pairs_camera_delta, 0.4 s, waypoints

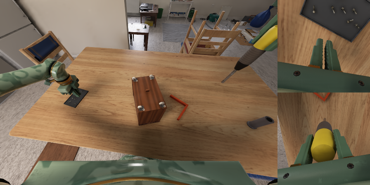R 389 -153 285, -9 59 80, -13 -80 58, 37. L -393 12 600, 0 59 81, 4 -81 59, 6. Base. Head 0 54. Camera 565, 0 -59 -81

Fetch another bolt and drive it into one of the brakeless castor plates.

R: position x=+0 y=-1 z=-1 rotation rx=-0.3 ry=+0.1 rz=+0.0 grip=-37 | L: position x=-35 y=+1 z=+18 rotation rx=-0.1 ry=-16.1 rz=-21.4 grip=+2 | base forward=+0 left=+0 turn_left=+0.0 | head pan=+0.0 tilt=-0.1
